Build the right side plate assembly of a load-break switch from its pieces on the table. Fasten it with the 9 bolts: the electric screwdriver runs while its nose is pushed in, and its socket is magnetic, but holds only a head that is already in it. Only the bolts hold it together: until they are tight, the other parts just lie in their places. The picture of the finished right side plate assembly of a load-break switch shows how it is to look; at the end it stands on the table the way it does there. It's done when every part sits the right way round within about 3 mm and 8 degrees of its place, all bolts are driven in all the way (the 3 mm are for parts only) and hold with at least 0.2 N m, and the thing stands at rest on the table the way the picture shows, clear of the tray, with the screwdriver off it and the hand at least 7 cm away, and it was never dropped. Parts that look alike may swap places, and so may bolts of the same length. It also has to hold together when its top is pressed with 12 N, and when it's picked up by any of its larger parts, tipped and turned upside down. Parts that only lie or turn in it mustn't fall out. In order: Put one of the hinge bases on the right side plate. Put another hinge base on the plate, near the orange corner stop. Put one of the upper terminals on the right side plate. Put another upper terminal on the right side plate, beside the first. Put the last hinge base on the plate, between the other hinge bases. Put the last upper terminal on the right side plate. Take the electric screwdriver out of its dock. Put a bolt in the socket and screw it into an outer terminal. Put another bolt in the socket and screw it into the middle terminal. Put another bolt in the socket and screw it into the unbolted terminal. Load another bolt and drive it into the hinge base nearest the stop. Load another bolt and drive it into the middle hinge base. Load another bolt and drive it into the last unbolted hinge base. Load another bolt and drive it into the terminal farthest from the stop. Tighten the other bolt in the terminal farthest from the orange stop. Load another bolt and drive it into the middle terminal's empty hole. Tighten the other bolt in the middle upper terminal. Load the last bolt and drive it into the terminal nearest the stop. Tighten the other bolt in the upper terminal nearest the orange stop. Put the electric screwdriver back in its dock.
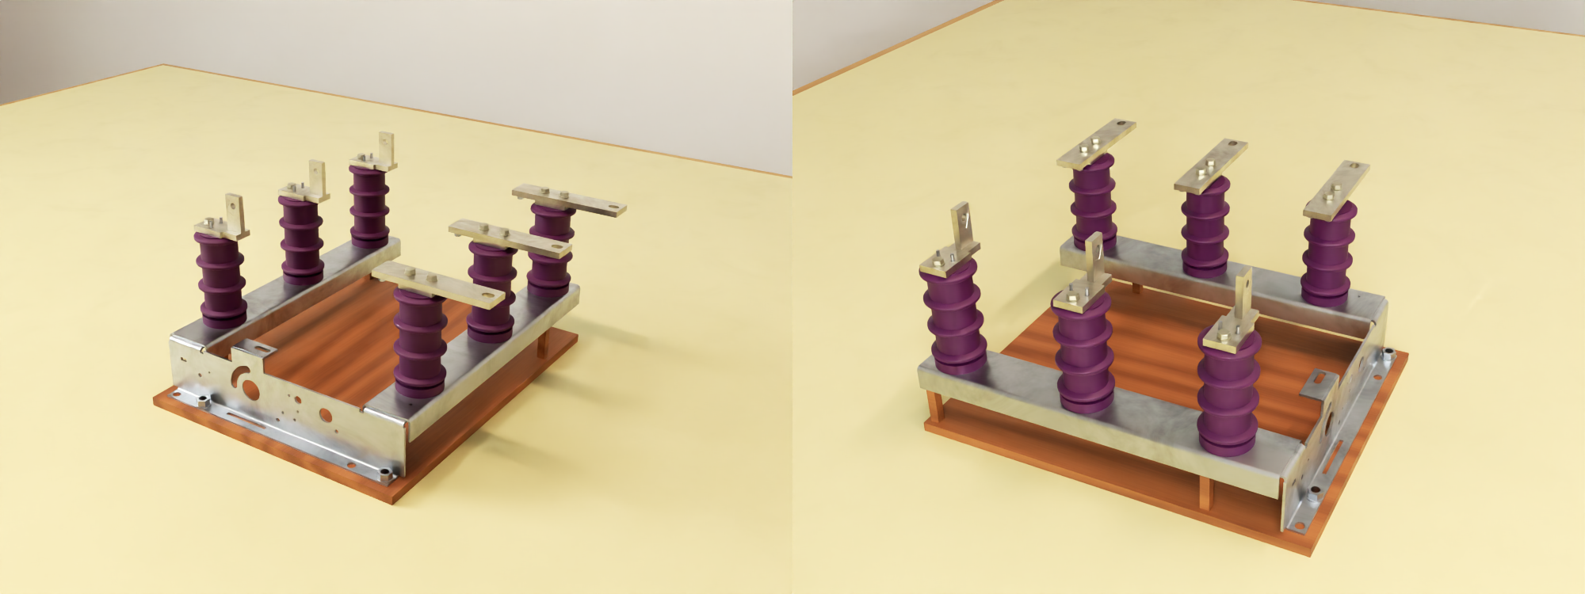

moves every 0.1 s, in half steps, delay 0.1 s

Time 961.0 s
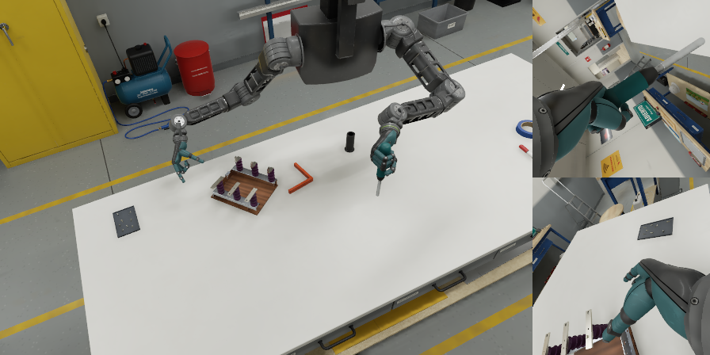C546 R391797553568550446427543447071t515488623i515605624m507544574r490540566e453763645 L577721467534510406594492533000t536438603i520465571m505466571r491469566e651735574

R449504420521510511500 L498422500
R446494425520512514500 L498444500
R443486428520512516500 L500464500
R439476435521514518500 L500482498
R436466440519516518500 Lm501489487
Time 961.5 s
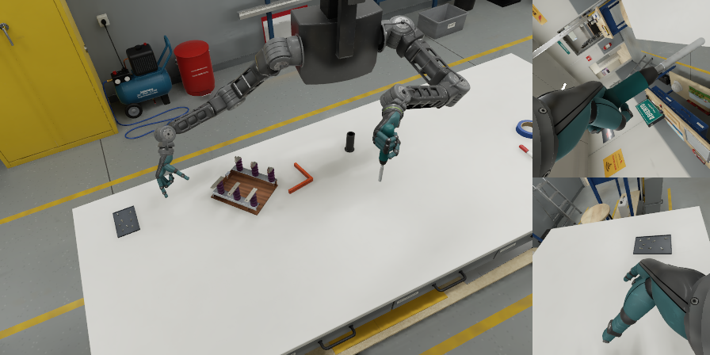C546 R376797532557567452418544463071t515488623i515605624m507544574r490540566e436756629 L577705467534510406594492533000t536438603i520465571m505466571r491469566e651725570

R434460448517518518500
R433454455515518521500
R433448463515518521500
R435442469514520521500
R435438477512520522500 Lm500489487
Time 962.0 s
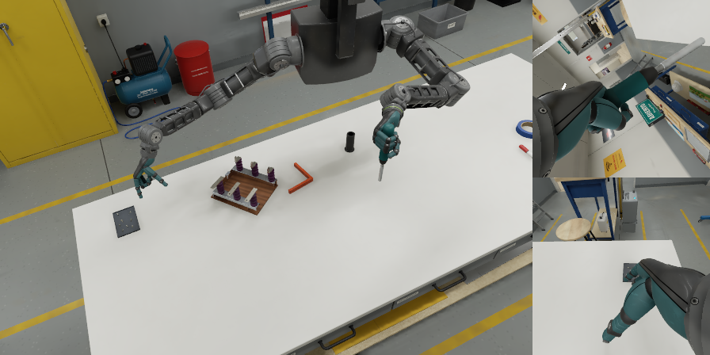C546 R357785520536582456407533484071t515488623i515605624m507544574r490540566e424744614 L577705467534510406594493533000t536438603i520465571m506466571r491469566e651724570

R437436485512520522500
R438432491509520520500e475448473
R439432494507520521500
R444440499507518519500
R455450503506514515500
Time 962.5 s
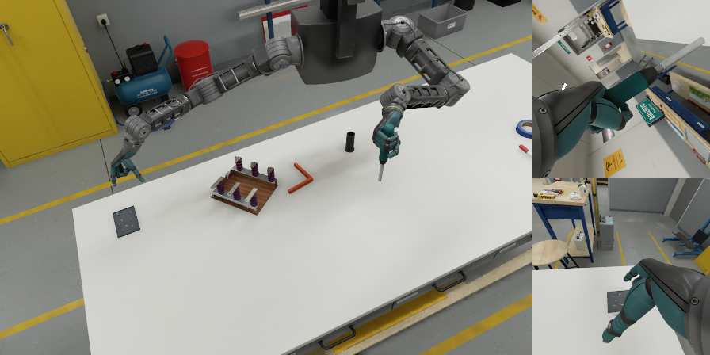C546 R339768517511591460401514504071t515488623i515605624m507544574r490540566e418731606 L577705467534510406594493533000t536438603i520465571m506466571r491469566e651724570

R470464503505510511500 Li501490487m499489487
R482476502504508507500
R492488500
hold
hold
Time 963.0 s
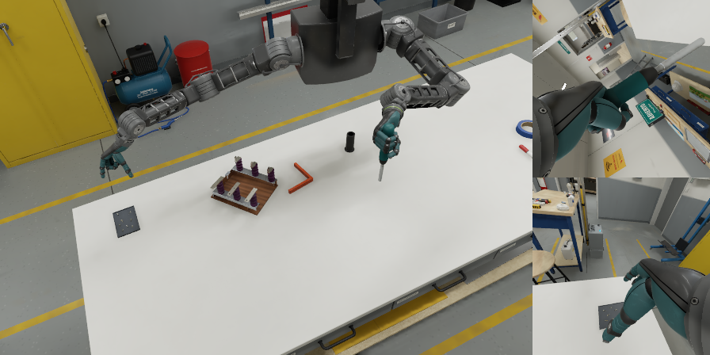C546 R332760518502593462401507512071t515488623i515605624m507544574r490540566e416725602 L577705467534510406594493533000t536438603i519465571m505466571r491469566e651724570

hold
hold
R500500500
Lm500489486
Li502491486
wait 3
R500502500 L500502500
R500510500 L500508500m501489487
R500520500e499520502 L500518500
R500530500e499532502 L502528500
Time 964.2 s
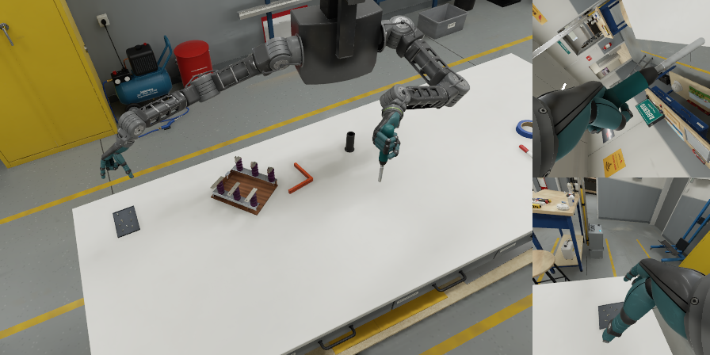C546 R332762518502593462401507512071t515488623i515605624m507544574r490540566e416725602 L577706467534510406594493533000t536438603i520465571m506466570r491469566e651725570

R500536500e498540500 L502536500
R500540498e500544500 L500540500
R500550498e500552500 L500550500e502546500
R500560500e500560502 L500558500m500489487e502554500
R502566500e499566502 L500562500e501562498
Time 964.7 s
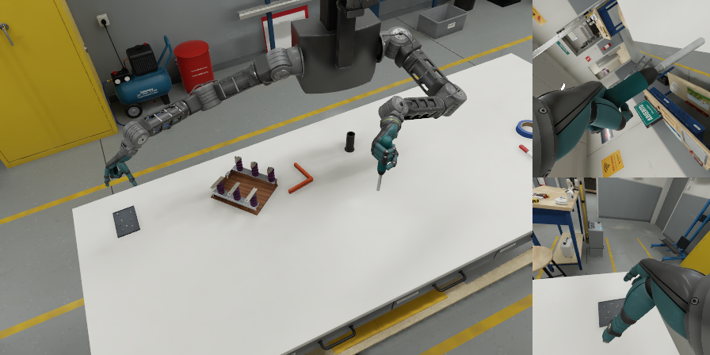C546 R332774518502593462401507512071t515488623i515605624m507544574r490540566e416736602 L577718467534510406594493533000t536438603i520465571m506466570r491469566e651736570

R500568500e497572503 L498566500e501568496
R500570498e495578503 L500570500e505572495
R500572498e491582504 L500572500e506576492
R500576498e487586507 L500574500m499489487e507578488
R500574498e482588511 L500572500e508580484
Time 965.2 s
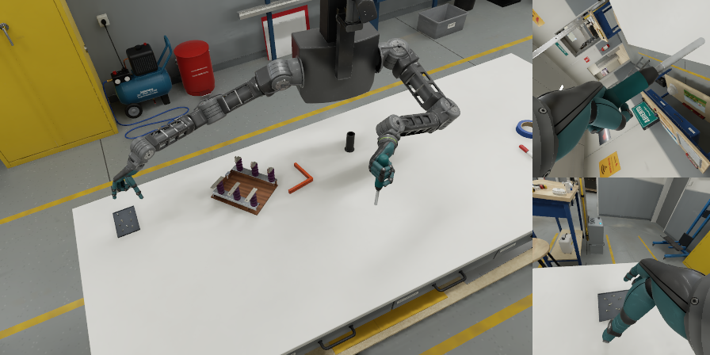C546 R332794518502592462401507511071t515488623i515605624m507544574r490540566e418754601 L577738467534510406594493533000t536438603i520465571m506466570r491469566e651754572

R500572498e478590512 L500572500e512582481
R498568499e475592514 L500568498e513580476
R497564497e471592515 L500564498e516578471
R497560497e467590516 L500556500e517574469
R497554497e465588519 L500552500m500489487e519572467
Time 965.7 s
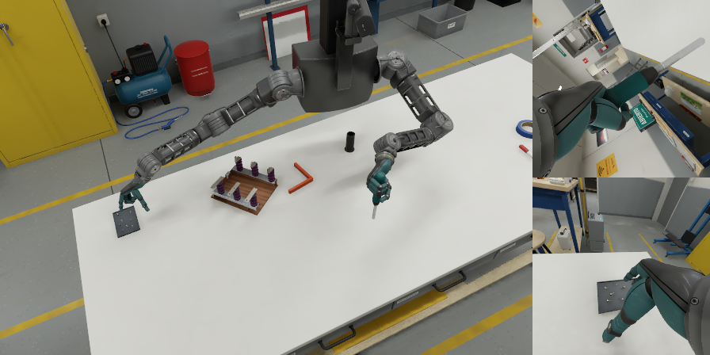C546 R333813518501592461401506511071t515488623i515605624m507544574r490540566e420771600 L577757467534510406594493533000t536438603i520465571m505466570r491469566e649772574

R497546497e464582519 L500544500e520566464
R497538497e462576520 L500538500e520558464
R497528497e462566520 L500528500e520548464
R499518496e464556519 L500520498e520538464
R499510496e467544516 L500510498e519528467
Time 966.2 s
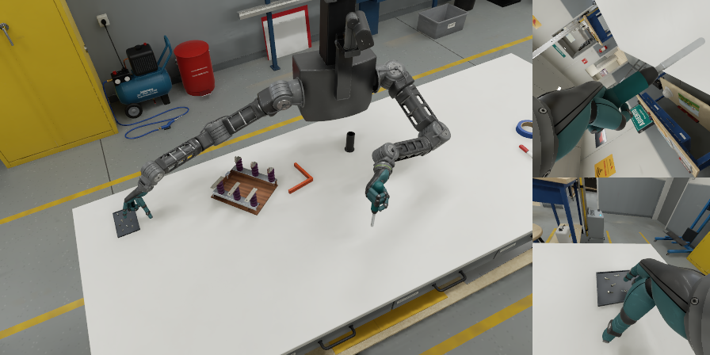C546 R332823518501592461401506511071t515488623i515605624m507544574r490540566e420783600 L577768467534510406594493533000t536438603i520465571m505466570r491469566e650784574

Re471530515 Le516518471
Re474520513 Le513510476
Re482514509 L500498500e510504483
hold
hold
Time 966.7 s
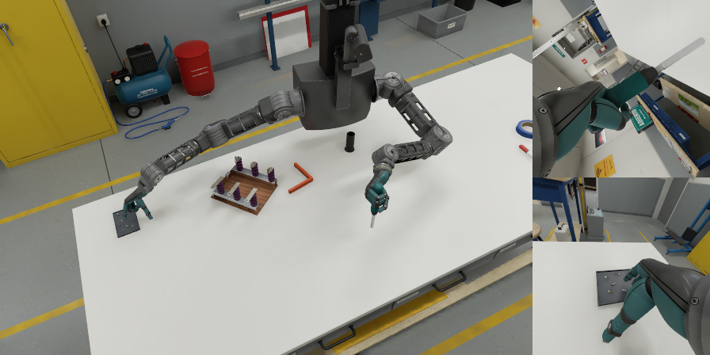C546 R332824518502592462401507512071t515488623i515605624m507544574r490540566e416788602 L577769467534510406594493533000t536438603i520465571m505466570r491469566e651788570

hold
Lm501489487
hold
hold
hold
Lm500489487
hold
Li501491486r499490488
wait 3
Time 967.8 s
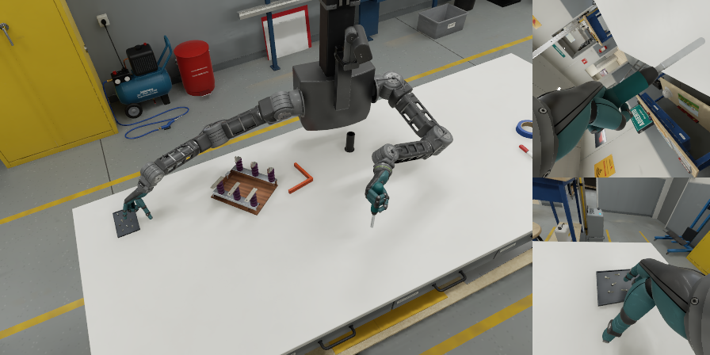C546 R332824518502593462401507512071t515488623i515605624m507544574r490540566e416788602 L577768467534510406594493533000t536438603i519465571m505466571r491469566e651788570

hold
hold
Lm499489487
hold
hold
hold
hold
Lm500489487
Li502491486
hold
hold
Lr500490487
hold
hold
Lr499490487
hold
hold
hold
Lm501489487
hold
hold
hold
Lm500489487
hold
hold
hold
hold
hold
hold
Li501491486m499489487
hold
hold
hold
hold
hold
hold
Lm500489487
hold
hold
Li502491486
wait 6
Lm501489487
hold
hold
hold
hold
hold
Lm500489487
hold
hold
hold
Lm499489487
Li501491486
hold
Lr499490486
hold
hold
hold
hold
Lm500489486r499489488
hold
Li502491486r499489489
hold
Lm501489486
hold
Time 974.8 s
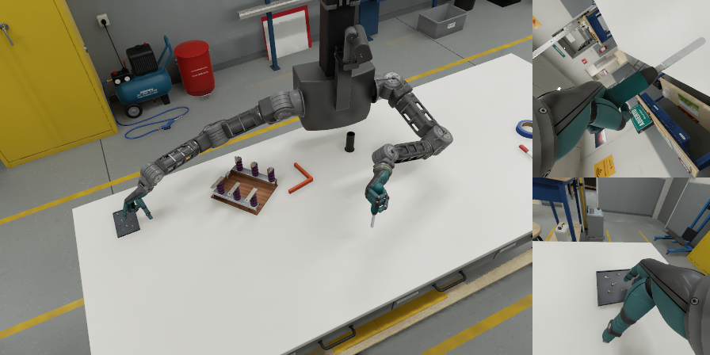C546 R332824518502593462401507512071t515488623i515605624m507544574r490540566e416788602 L577768467534510406594493533000t536438603i520465571m506466571r491470565e651788570

hold
Lr499489489
hold
Lm500489486r499489490
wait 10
Lm499489486
hold
hold
Lm500489486
hold
Lr498489490
hold
R500500498
R504504493 Lr499489490
R511508485
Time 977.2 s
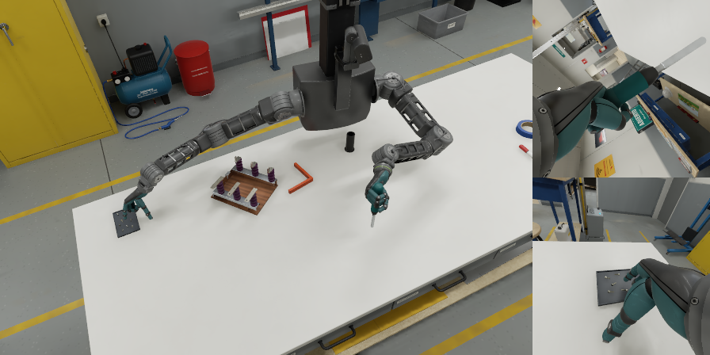C546 R332824518502593462401507512071t515488623i515605624m507544574r490540566e416788602 L577768467534510406594493533000t536438603i520465571m505466571r490470565e651788570

R517514477
R519518475
R512516483
R506514492
R501510498 Lm501489486
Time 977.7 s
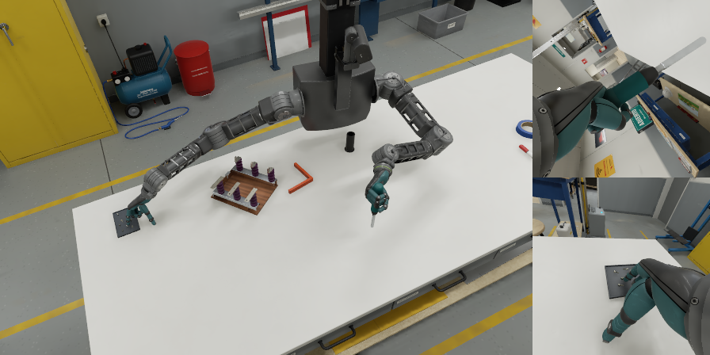C546 R336828513502593462401507512071t515488623i515605624m507544574r490540566e417788600 L577768467534510406594493533000t536438603i520465571m505466571r491469565e651788570

R500506498
R499504496 Lr500489490
R499504494
R496502491
R496502491 Li501491485
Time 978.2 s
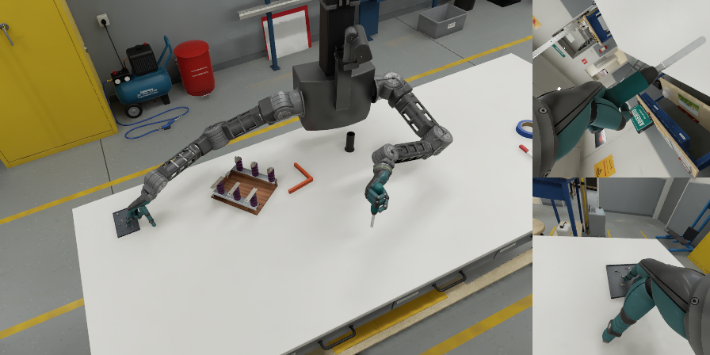C546 R336829512502593462401506512072t515488623i515606623m507544574r490540566e417788600 L577768467534510406594493533000t536438603i520465571m506466571r491469566e651788570

R496502491
R496502491
R494502491 Lm500489485
R494502491i500499500
R494502493i500498500 Lr499489489
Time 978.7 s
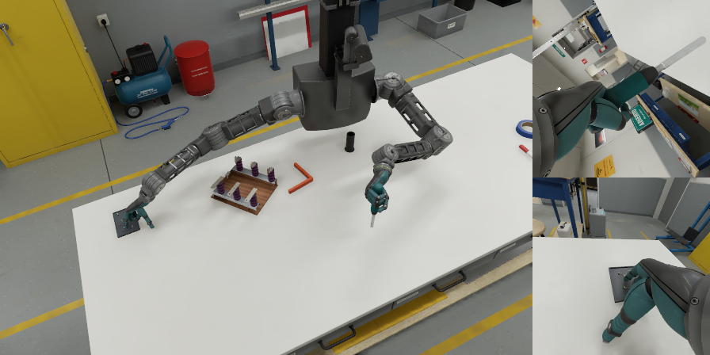C546 R334829509502593462401506512072t515488623i515606623m507544574r490540566e416786596 L577769467534510406594493533000t536438603i519465571m506466571r491469566e651788570

R497500497i500497501
R500494498i500496502
R500486500t500506501i500486503 Lm499489485r498489490
R497476503500502500500t500511501i500482497 Li502491485
R490474509503508497500t500513501i500488497
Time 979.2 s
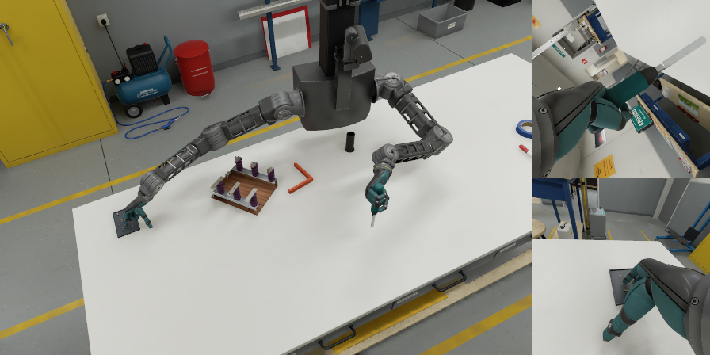C546 R333827509502593462401507512063t515492624i515595626m507544574r490540566e416784594 L577768467534510406594493533000t536438603i519465571m505466571r491469565e651788570

R478486520507516494500t500511498i500491487
R470496528509520494500t500511492i501490485
R474502527509518494500t500513483i501490487
R479500522507512496500t500510485i501490494 Lm500489485
R488498511504506499500t500511490i501491499 Lr499489489
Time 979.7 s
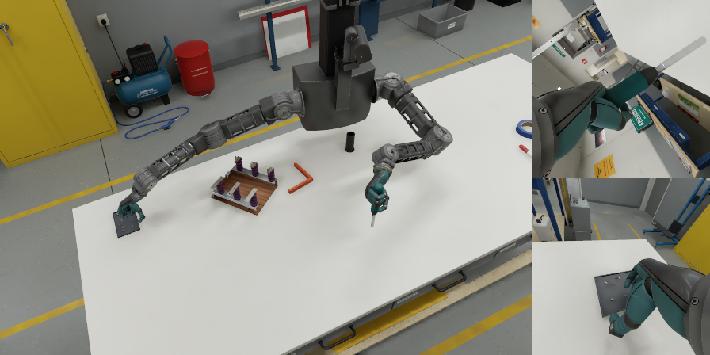C546 R327825515502595468404510526032t516513613i516576608m507544574r490540566e416778589 L577768467534510406594493533000t536438603i520465571m505466571r491469565e651788570

R497498503t501510496i501488500e500490498
Rt501510499i501489500 Lm501489485
Rt502509500i501495500
Rt501507500i501496500
Rt500507500i500498500 Lr500489490
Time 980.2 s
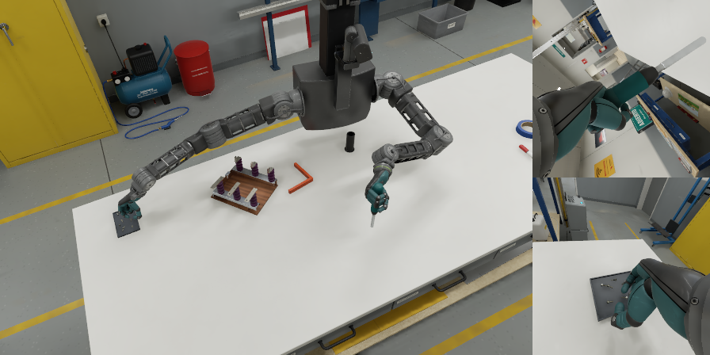C546 R326825516501595469404510528011t517527607i518562608m507544574r490540566e416775588 L577769467534510406594493533000t536438603i520465571m506466571r491470565e651787570

Rt499499499i500497499
Rt500502497i501492496m500500497r500500498
Rt501508495i502488494r500500497
Ri502490495m500500497r500500497
Ri501497499m500500497r500500497
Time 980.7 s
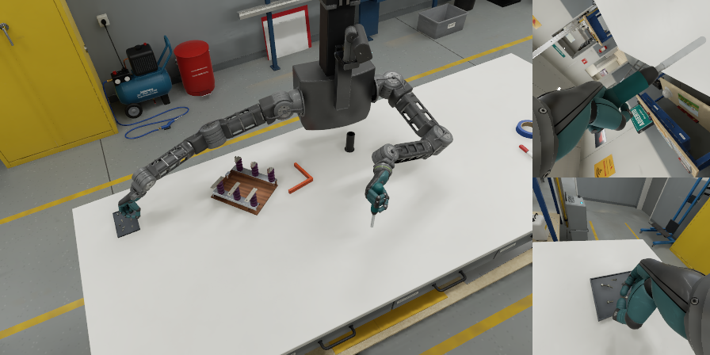C546 R326825516501595469404510528000t518535603i520551604m507544572r490540564e416775588 L577768467534510406594493533000t536438603i520465571m506466571r491469565e651787570

Rt500497502i498510505m499500502r500500503 Lr499489490
Rt500496503 Lm500489485
Rt499496503m500500502
Rt500498502m500500502
hold
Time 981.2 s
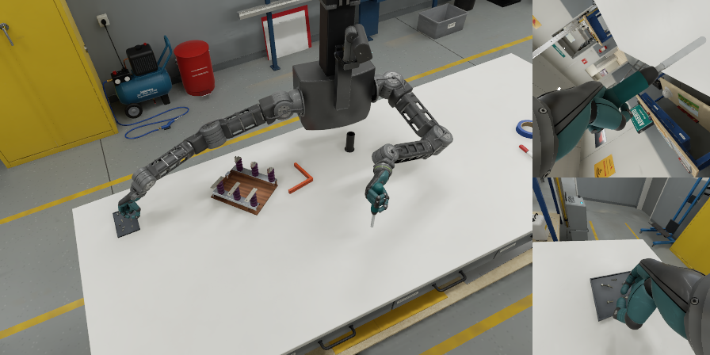C546 R326825516501595469404510528003t517534606i518560608m506543574r490540566e416775588 L577768467534510406594493533000t536438603i520465571m506466571r491469565e651787570

Lr498489489
hold
Lm499489485
hold
hold
hold
Lr499489490
hold
Lm500489485
hold
hold
hold
Lm501489485
hold
hold
Lr500489490
hold
hold
hold
hold
hold
hold
Lm500489485r499489489
hold
hold
Li501491485r498489490
Lm499489485
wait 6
Lm501489485
hold
Lr500489490
hold
hold
hold
Li502492485
hold
hold
hold
hold
Lr499489489
hold
Lm500490485
Lr498489490
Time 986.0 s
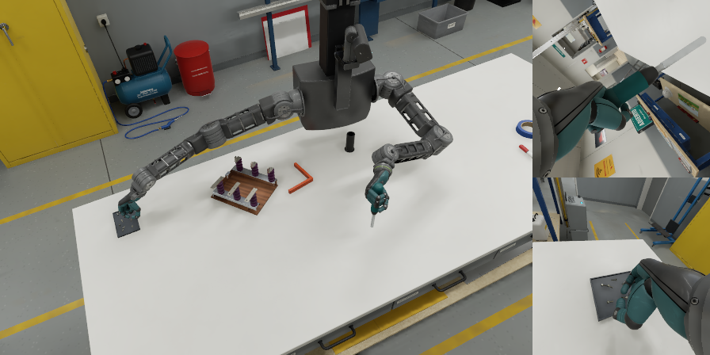C546 R326825516501595469404510528003t518534606i518560608m506543574r490540566e416775588 L577768467534510406594493533000t536438603i520465571m506466571r491470565e651787570

hold
hold
hold
hold
Lm499489485
Lr499489490
hold
hold
Lm500489485
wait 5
Lm501489485r500489490
hold
hold
hold
hold
Lr499489490
hold
R500502498 Li501491485
R499506496
R500512492500502500500 Lm500489486
R500522490
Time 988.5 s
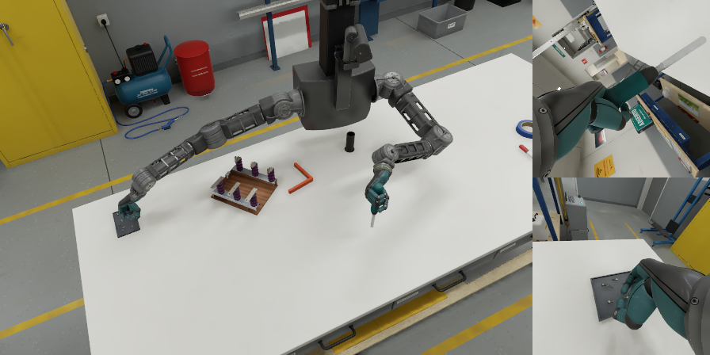C546 R326826515501595469404510528003t518534606i518560608m506543574r490540566e416776587 L577768467534510406594493533000t536438603i519465571m506466571r491469565e651787570

R499530486 Lr498489490
R497530486
R499526486
R500518492
R499512496 Lm499489485
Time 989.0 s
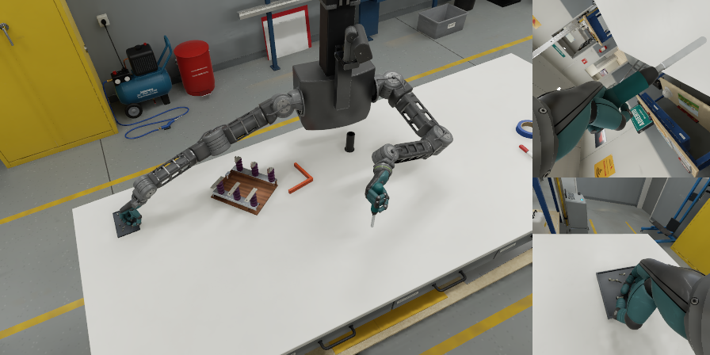C546 R326833512501595469405511528003t518534606i518560608m506543574r490540566e420778579 L577768467534510406594493533000t536438603i519465571m506466571r491469565e651787570

hold
hold
R502502500 Lr499489490
Li502491485
Ri500502501 Lm500489485
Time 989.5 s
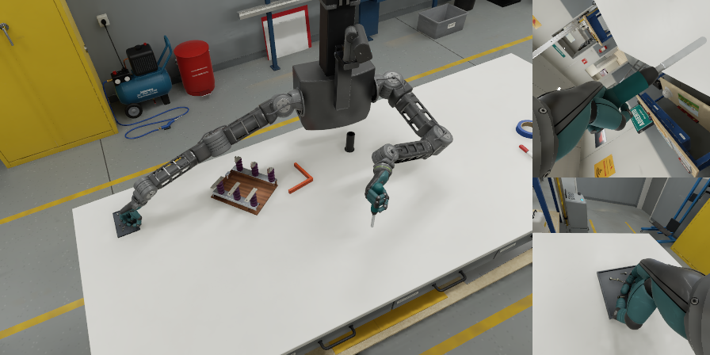C546 R326834512501595469405510528003t518534606i518559607m506543574r490540566e421778577 L577768467534510406594493533000t536438603i519465571m505466571r491469565e651787570

hold
Lm501489485
Lr500489490
Ri499502502
hold
hold
Ri499502502
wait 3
Lr499489489
hold
Ri499503501
Rt500505500i501496500 Lm500489485
Ri501495500 Lr498489490
hold
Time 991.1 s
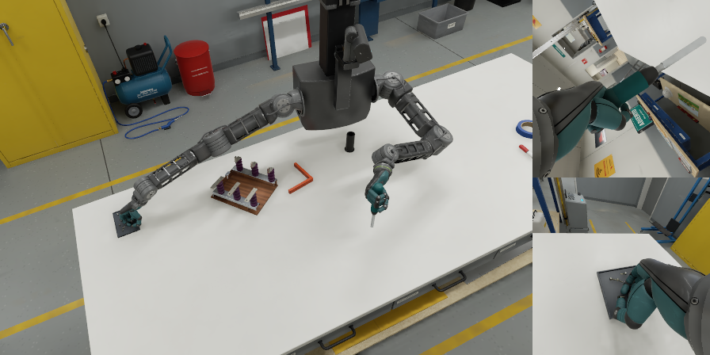C546 R326833512501595469405510528000t518536606i519558608m506543574r490540566e421778577 L577768467534510406594493533000t536438603i520465571m506466571r491470565e651787570

R502504500i500495500
Ri500496500
Rt500497500i499500500
Rt500501499i500498499m500500499r500500499
R502504500t500502499i500497499m500500497r500500497 Lr499489490
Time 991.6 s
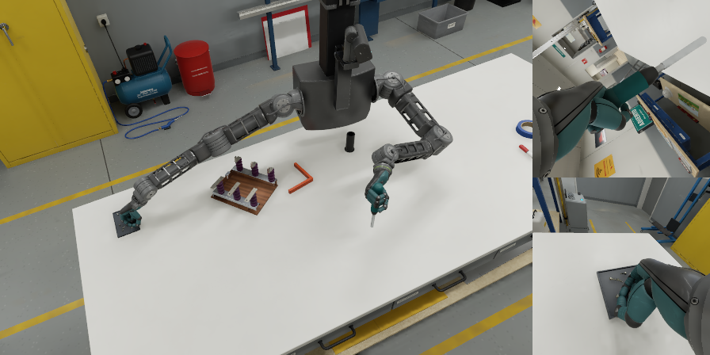C546 R326834512501595469405510528000t518537606i519553607m506543574r490540566e421778577 L577768467534510406594493533000t536438603i520465571m506466571r491470565e651787570

Rt500503499 Lm499489485
Rm500500497r500500497
Rt500503499m500500497r500500497
Rm500500497r500500497
R502504500m500500497r500501498
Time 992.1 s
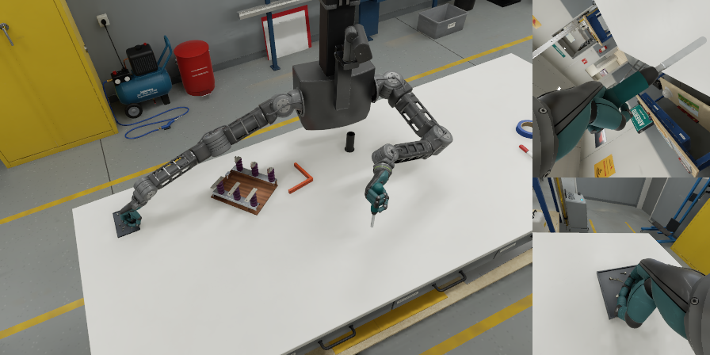C546 R326834512501595469405510528000t518538606i519551607m506543570r490540562e421778577 L577768467534510406594493533000t536438603i520465571m505466571r491470565e651787570

Rr500501498 Lm500489485
Rm500501498
Rr500501499
hold
Lm501489485
Lr500489490
Re506512492
hold
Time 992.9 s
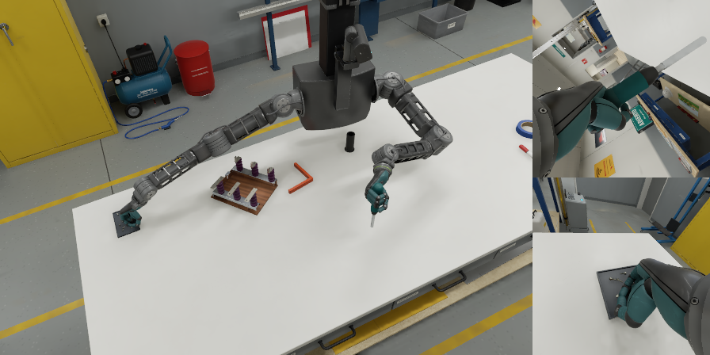C546 R326834512501595469405510528000t518538606i519551607m506544566r490542559e421778577 L577768467534510406594493533000t536438603i520465571m506466571r491469565e651787570

hold
Lr499489490
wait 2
R504502499
R504500499 Lm500489485
R502496500
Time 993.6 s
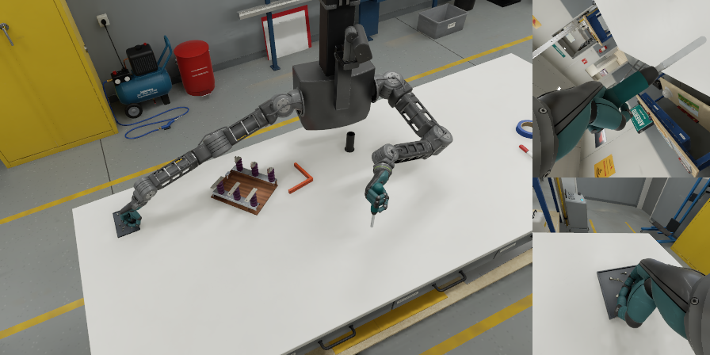C546 R326834512501595469405510528000t518538606i519551607m506544566r490542559e422779576 L577768467534510406594493533000t536438603i520465571m506466571r491469565e651787570

R500490500
R500484498 Lr498489490
R500480498
R500476500
R500478500 Lm499489485
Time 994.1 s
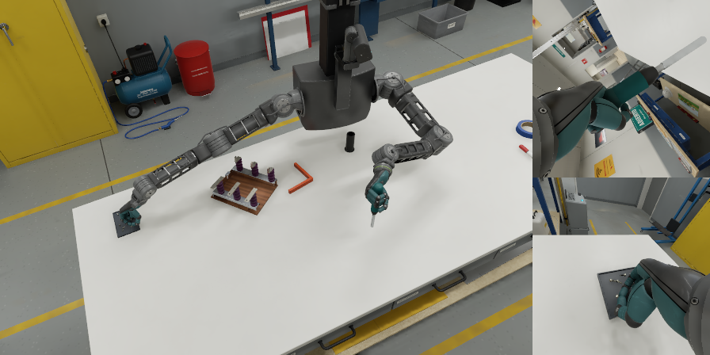C546 R326831512501595469405510528000t518539606i519551607m506544566r490542559e421779577 L577768467534510406594493533000t536438603i520465571m506466571r491469565e651787570

R500482500
R500488500 Lr499489490
hold
hold
Lm500489485
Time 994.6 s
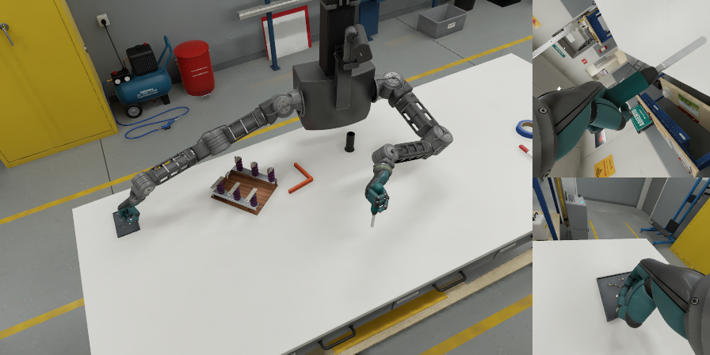C546 R326827512501595469405510528000t518539606i519551607m506544566r490542559e420778578 L577768467534510406594493533000t536438603i520465571m505466571r491469565e651787570

hold
hold
hold
Lm501489485
hold
hold
hold
hold
Lr500489490
hold
hold
Lr499489490
hold
Lm500489485
hold
hold
hold
hold
Lm499489485
hold
Lr498489490
hold
hold
hold
Lr499489490
Lm500489485
hold
hold
Lm501489485
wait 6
Lr500489490
hold
hold
Lr499489490
Lm500490485
hold
hold
hold
hold
hold
Lm499490485
hold
Lr498489490
hold
hold
hold
Rt501502499 Lr499489490
R500496500 L500496500m500489485
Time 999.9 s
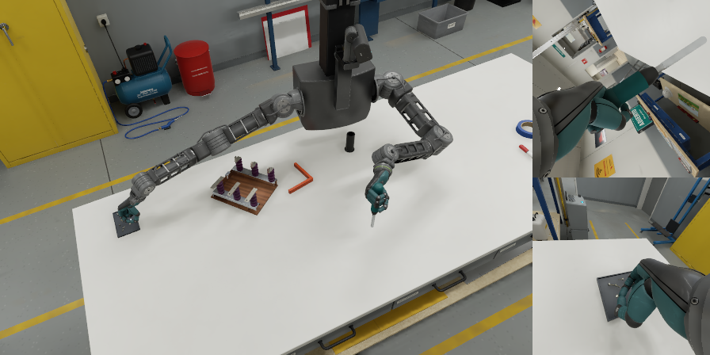C546 R326827512501595469405510528000t518539606i519551607m506544566r490542559e420778578 L577768467534510406594493533000t536438603i520465571m505466571r491469565e651787570

R500490500 L500488500
R500480498t500503499i500497499e500478498 L500478500e500482500
R500472498e501464496 L500470498m501489485e500470500
R500462498e501458498 L500462498e500460500
R500458500e500456500 L500456500e502454500
